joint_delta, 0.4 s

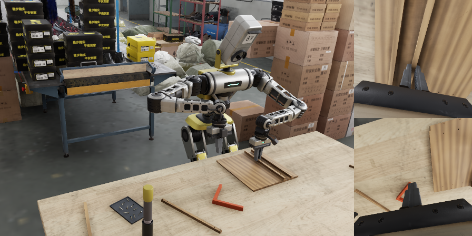R joints 83 68 -83 125 81 -87 57, 382 -261 152, 15 0 -99, 0 100 0, 0. L joints 66 20 -88 105 67 -89 85, 356 20 29, -1 0 -100, 0 -100 0, 10. Torso joints 371. Base. Camera 1479 -1127 897, -80 46 -39, 48 88 5

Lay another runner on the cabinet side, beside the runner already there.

L497501497501496503501490
